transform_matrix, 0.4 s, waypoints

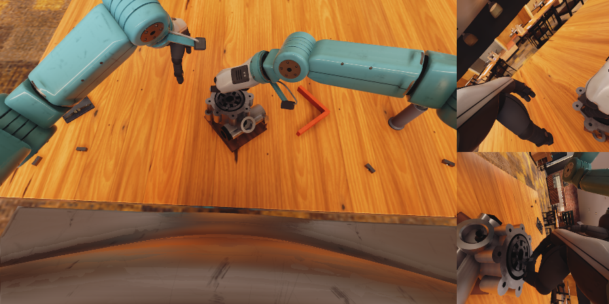R 515 23 123, 50 16 -85, -22 97 6, 0, tips 18 35 107, 19 54 107, 6 45 63. L 529 132 195, 0 1 -100, -100 0 0, 80, tips 15 1 125, 24 -94 126, 6 -94 125. Base. Head 3 66. Camera 122 3 593, 40 2 -92, 4 -100 0
right matrix: -0.836 -0.219 0.503 0.515 -0.157 0.974 0.163 0.023 -0.526 0.057 -0.848 0.123; gripper: 0.000; thumb: 0.018 0.035 0.107; index: 0.019 0.054 0.107; middle: 0.006 0.045 0.063
left matrix: 0.003 -1.000 0.002 0.529 -1.000 -0.003 0.007 0.132 -0.007 -0.002 -1.000 0.195; gripper: 0.080; thumb: 0.015 0.001 0.125; index: 0.024 -0.094 0.126; middle: 0.006 -0.094 0.125
base: 0.000 0.000 0.000
head: 0.044 1.159

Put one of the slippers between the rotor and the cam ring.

right matrix: -0.858 -0.250 0.449 0.516 -0.188 0.966 0.179 0.024 -0.478 0.069 -0.875 0.121; thumb: 0.019 0.040 0.105; index: 0.020 0.050 0.105; middle: 0.006 0.044 0.063
left index: 0.024 -0.094 0.125
